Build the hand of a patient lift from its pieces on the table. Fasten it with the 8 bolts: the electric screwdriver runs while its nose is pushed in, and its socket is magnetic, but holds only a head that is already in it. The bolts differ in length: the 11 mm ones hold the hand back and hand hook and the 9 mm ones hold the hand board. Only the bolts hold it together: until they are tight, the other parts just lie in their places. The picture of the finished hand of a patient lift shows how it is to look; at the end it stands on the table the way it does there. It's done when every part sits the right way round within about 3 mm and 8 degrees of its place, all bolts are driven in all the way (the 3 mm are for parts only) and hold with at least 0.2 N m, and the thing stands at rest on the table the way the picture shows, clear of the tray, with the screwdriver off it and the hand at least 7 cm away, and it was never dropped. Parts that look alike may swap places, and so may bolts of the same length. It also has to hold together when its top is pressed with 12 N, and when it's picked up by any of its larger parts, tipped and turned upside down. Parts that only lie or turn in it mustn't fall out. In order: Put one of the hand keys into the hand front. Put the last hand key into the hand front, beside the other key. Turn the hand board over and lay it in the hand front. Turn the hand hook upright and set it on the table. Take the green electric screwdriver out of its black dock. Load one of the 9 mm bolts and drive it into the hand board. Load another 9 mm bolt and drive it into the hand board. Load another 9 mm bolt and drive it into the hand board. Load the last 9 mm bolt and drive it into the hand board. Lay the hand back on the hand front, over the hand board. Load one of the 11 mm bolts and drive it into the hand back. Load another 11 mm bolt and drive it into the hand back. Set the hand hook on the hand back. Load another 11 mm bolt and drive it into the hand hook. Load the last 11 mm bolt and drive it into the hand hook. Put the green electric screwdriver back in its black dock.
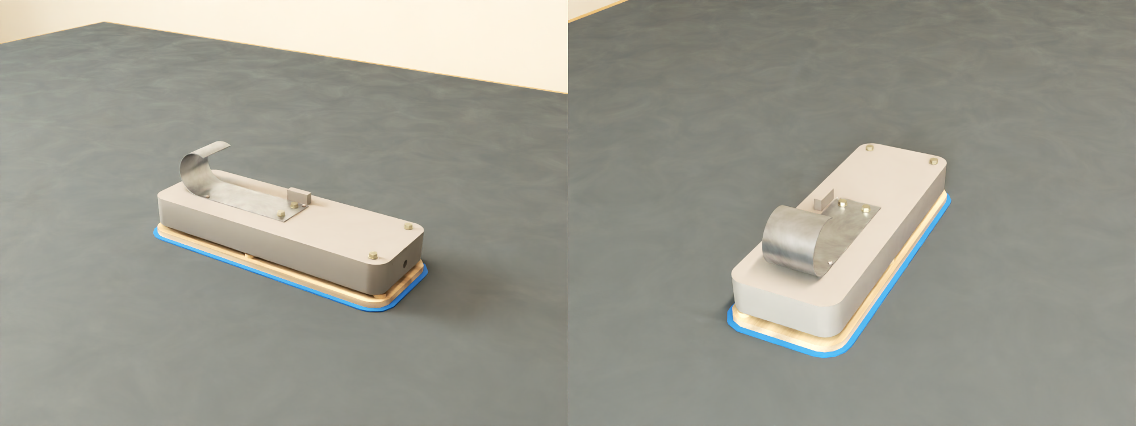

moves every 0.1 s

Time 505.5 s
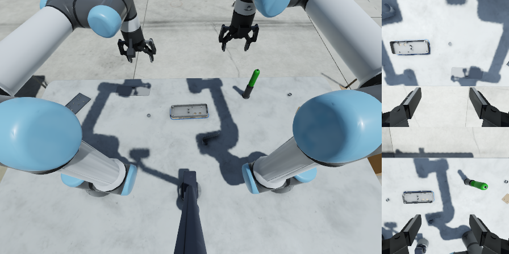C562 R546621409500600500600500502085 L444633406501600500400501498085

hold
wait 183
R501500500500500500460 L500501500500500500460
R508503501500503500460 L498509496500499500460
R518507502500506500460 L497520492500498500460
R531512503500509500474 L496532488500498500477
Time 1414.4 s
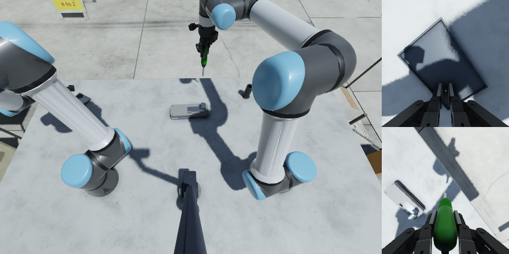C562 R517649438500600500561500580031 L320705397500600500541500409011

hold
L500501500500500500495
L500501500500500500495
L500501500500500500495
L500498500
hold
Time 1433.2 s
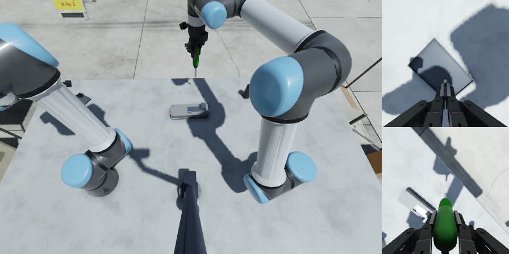C562 R503644431501600500570499572031 L326694397508600501529499404002

R455485476500511501500 L552488496502510479500
R455485476500511501500 L556490496503509477500
R455484476500511501500 L558491497503508476500
R456484474499511500500 L559492499503507476500
R457485474499511500500 L559492499503506477500
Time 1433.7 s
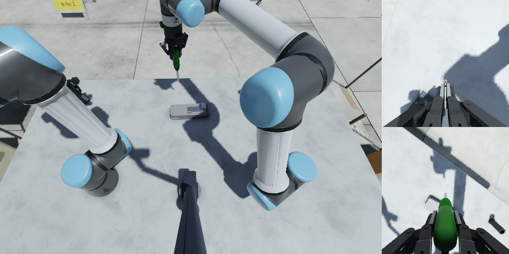C562 R479636417501600500583499556031 L355688395545589502512496401002

R457484473500511501500 L559491498504504477500
R457483474500511501500 L558490498504503477500
R457482475500511501500 L558490497504502478500
R457484476500511500500 L556490496504501479500
R455484477500511500500 L554489497504499479500
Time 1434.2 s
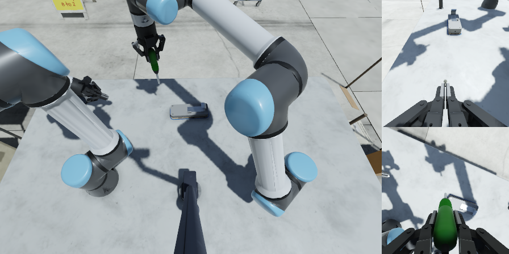C562 R456627403500600501593499537031 L387683394575565505506501400002

R456486479499511500500 L553489497503498479500
R459487479499510501500 L555489497503497480500
R467494482500507501500 L556488497502496481500
R479504489500504500500 L558488497502495482500
R491510496499502500500 L555489498502493483500
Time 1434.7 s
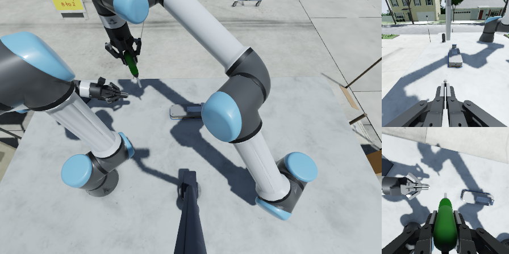C562 R437623393500600501598499522031 L417676393593536512512502401002

L549490499501493485500
R500500500 L538489500500494488500
L522487500500496493500
L509488500500497497500
R500499501 L503493500
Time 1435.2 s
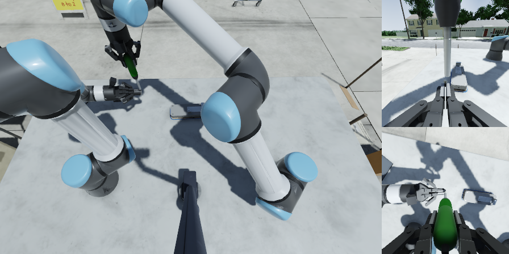C562 R436624393500600500598500521031 L433670393596520521521501402002

L501498500500500499500
hold
hold
hold
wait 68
R500500500
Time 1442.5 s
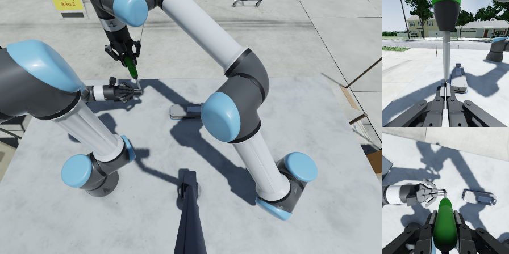C562 R436624393500600500598500521031 L433669393596519521521500402002

R500502501
R501504502
R501504502
hold
R500500500
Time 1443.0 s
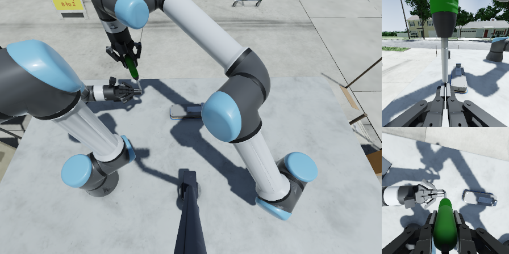C562 R436626394500600500598500521031 L433669393596519521521500402002

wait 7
R500500499
R501501498
hold
R501500500
R501500501
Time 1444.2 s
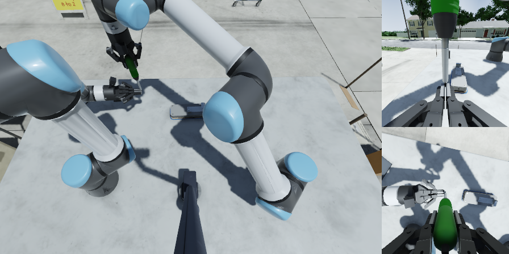C562 R436627393500600500598500521031 L433670393596519521521500402002

R501500502
R500500502
R499500501
hold
R498499500
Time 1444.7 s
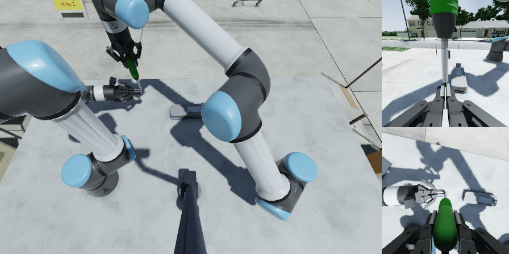C562 R436627394500600499598500521031 L433670393596519521522500402002

R499499500
R500500499
hold
hold
hold
R501499501
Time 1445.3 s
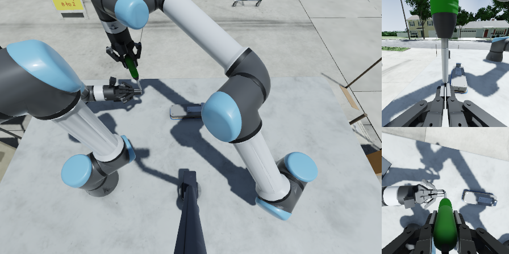C562 R436627394500600500598500521031 L433670393596519521521500402002

hold
hold
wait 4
R500500500501498500500
R500500500501488500500
R499500500501477500500
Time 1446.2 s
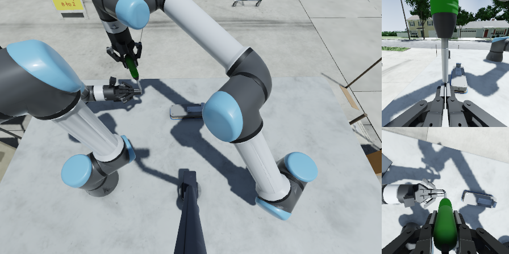C562 R436627394500600500596500529031 L433670393596519521521500402002

R499500500500473500500
R500500500500473500500
R500500500501474500500
R500500500501480500500
R500501500500501500500
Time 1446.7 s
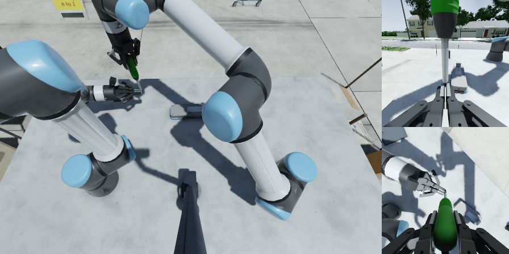C562 R436627394500600500574500567031 L433670393596519521522500402002

R500501501500522500500
R500501501500531500500
R500500501501533500500
R501500500501532500500
R501500500501532500500
